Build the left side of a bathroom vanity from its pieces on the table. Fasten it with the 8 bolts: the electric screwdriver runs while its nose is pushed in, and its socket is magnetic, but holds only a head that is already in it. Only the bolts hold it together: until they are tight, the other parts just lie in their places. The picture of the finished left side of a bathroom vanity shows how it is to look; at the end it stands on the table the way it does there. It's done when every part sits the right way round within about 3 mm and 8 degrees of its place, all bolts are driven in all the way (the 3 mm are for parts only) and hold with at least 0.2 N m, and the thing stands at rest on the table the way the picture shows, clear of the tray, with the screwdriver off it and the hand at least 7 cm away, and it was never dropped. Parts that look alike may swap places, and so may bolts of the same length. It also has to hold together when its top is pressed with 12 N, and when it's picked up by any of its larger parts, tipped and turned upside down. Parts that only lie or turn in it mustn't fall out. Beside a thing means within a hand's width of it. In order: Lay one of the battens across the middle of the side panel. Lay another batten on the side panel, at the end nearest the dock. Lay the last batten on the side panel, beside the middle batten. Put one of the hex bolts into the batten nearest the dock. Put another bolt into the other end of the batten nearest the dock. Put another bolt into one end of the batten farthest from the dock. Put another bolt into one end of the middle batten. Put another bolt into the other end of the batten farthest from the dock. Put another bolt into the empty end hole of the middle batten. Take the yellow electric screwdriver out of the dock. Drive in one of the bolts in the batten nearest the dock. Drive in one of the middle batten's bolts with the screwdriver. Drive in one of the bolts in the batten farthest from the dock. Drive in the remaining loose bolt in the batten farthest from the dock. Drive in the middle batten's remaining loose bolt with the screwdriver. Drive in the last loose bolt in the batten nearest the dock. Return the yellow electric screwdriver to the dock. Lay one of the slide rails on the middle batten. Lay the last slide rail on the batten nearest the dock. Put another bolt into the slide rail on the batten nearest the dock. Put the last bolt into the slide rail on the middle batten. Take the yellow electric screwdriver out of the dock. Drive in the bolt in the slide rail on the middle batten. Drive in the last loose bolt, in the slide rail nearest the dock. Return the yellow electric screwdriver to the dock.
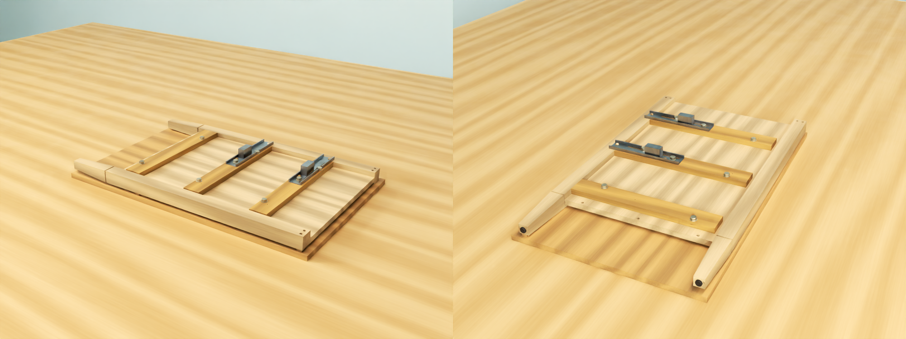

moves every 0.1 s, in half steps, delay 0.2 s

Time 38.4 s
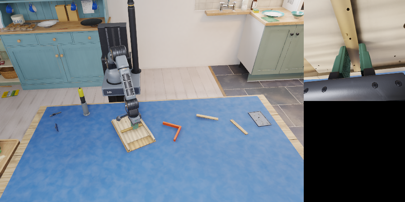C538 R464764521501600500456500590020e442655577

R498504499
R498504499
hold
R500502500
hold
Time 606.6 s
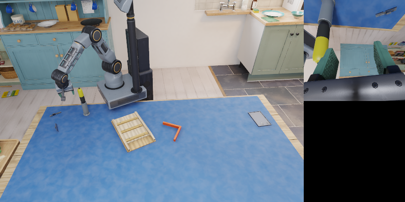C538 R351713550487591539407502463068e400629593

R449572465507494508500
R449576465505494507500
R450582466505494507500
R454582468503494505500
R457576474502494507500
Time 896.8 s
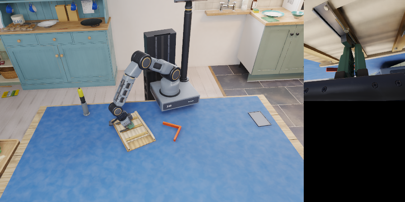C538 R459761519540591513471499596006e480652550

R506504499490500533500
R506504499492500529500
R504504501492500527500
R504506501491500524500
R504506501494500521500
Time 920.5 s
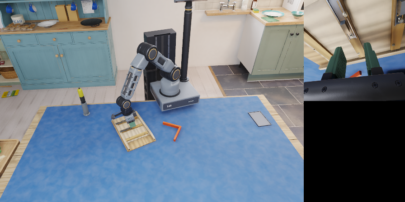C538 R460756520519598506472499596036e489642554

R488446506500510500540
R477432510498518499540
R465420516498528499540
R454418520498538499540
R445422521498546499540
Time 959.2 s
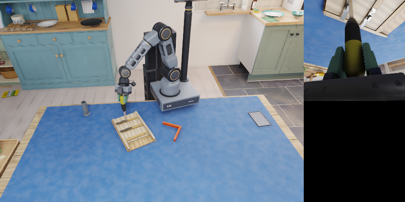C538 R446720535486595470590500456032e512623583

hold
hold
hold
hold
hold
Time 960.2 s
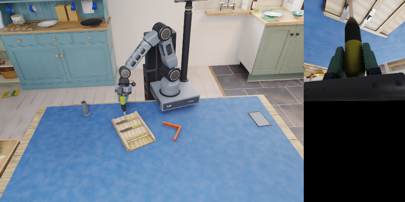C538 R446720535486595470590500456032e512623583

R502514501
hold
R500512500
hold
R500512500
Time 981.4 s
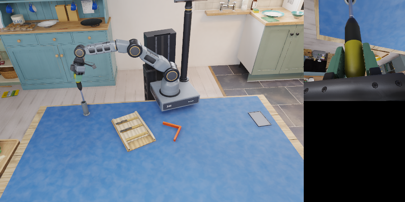C538 R369695563472594482556501417032e467649584

R502564501
R502562501
R502556504
R501546506
R500538503
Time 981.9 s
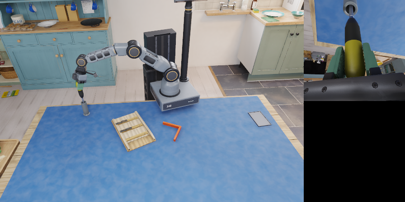C538 R369710563472594482556501417032e466650583

R500528500
R500520497
R501508498
hold
hold
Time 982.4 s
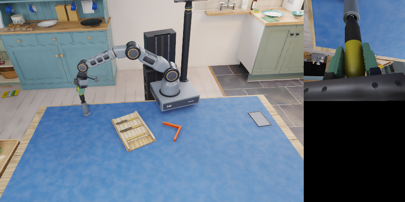C538 R369720563472594482556501417032e465653583

hold
R500498500
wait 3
R500498500
R498502499
R498506499
R498508499
R500510500
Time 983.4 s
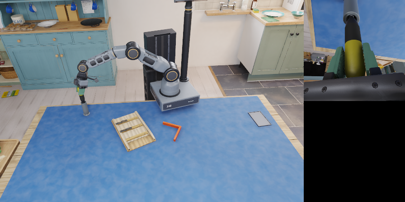C538 R369721563472594482556501417032e464653583

R501510498
R501508498
R500506497
R498504499497500500500
hold
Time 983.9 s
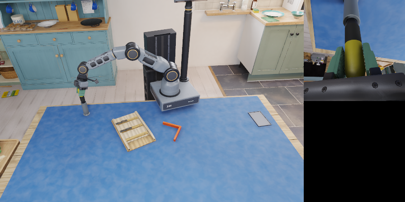C538 R369723563472594483556501417032e464654583

hold
hold
hold
R500502497499500502520
hold
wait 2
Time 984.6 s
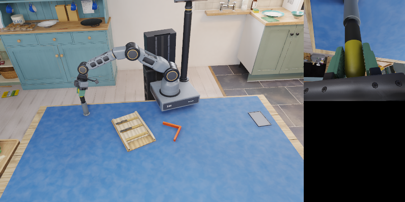C538 R369724563472594482556501417032e463654583

hold
hold
hold
hold
hold
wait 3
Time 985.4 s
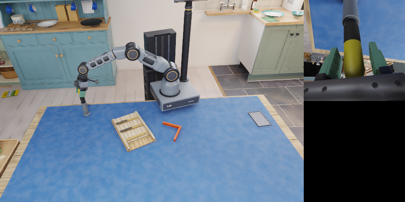C538 R369724563472594482556501417052e464654583

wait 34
R500500500500500500518
R498490499
R498476499
R500456500
R500442500
R500436500
R498436499
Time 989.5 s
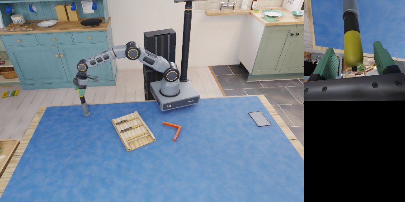C538 R369717563472594482556501417070e464653583

R497444500
R497454500
R500466500
R501476498
R500486500
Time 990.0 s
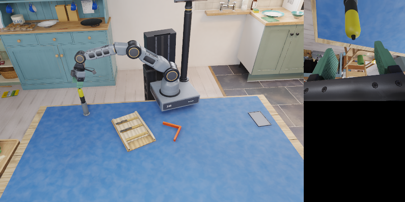C538 R368703563472594482556501417070e466651583

R500494500
hold
hold
hold
hold
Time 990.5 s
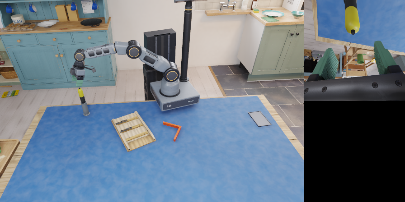C538 R368700563472594482556501417070e466651583

hold
hold
hold
hold
hold
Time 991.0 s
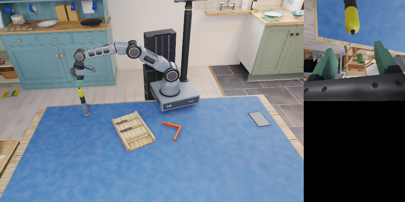C538 R368700563472594482556501417070e466651583

done
